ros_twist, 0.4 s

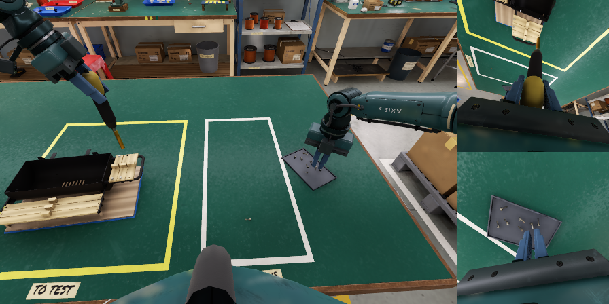R 540 -299 39, -3 3 -100, -51 -86 -1, 8. L 584 265 269, 7 -43 -90, 99 17 0, 35. Base. Camera 111 -4 534, 70 -4 -71, -6 -100 0

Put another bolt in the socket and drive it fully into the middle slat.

right_twist: {linear: {x: -0.067, y: 0.110, z: 0.069}, angular: {x: 0.00, y: 0.00, z: -0.34}}
right_gripper: {position: 0.011}
left_twist: {linear: {x: -0.002, y: 0.000, z: 0.136}, angular: {x: 0.00, y: 0.00, z: 0.00}}
left_gripper: {position: 0.000}
cmd_vel: {linear: {x: 0.000, y: 0.000}, angular: {z: 0.000}}
